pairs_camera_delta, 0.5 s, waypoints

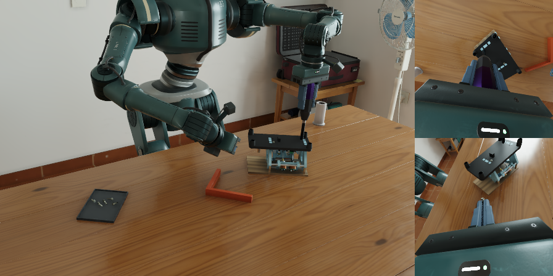R 67 26 1341, 43 26 86, 81 31 -50, 2. L 301 -104 1443, -5 91 41, -82 20 -53, 32. Base. Camera 688, 4 -91 -40

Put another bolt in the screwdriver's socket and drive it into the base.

R: position x=+90 y=-24 z=+42 rotation rx=+11.1 ry=+3.8 rz=-10.1 grip=-2 | L: position x=+0 y=+4 z=+2 rotation rx=-0.2 ry=+0.0 rz=+0.0 grip=-32 | base forward=+0 left=+0 turn_left=+0.0
